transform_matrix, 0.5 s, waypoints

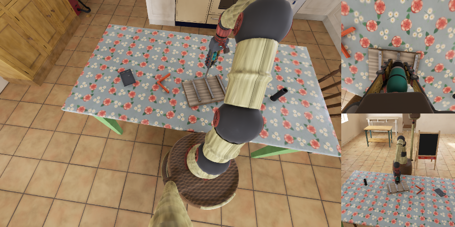R 581 -295 949, 0 1 -100, 5 -100 -1, 34. Base. Camera 34 169 1623, 38 -13 -92, -31 -95 0
matrix: 0.999 0.050 0.004 0.581 0.049 -0.999 0.014 -0.295 0.004 -0.014 -1.000 0.949; gripper: 0.034
base: 0.000 0.000 0.000

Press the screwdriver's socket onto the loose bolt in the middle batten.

matrix: 0.976 0.219 -0.004 0.582 0.219 -0.976 0.016 -0.294 -0.001 -0.017 -1.000 0.938; gripper: 0.000
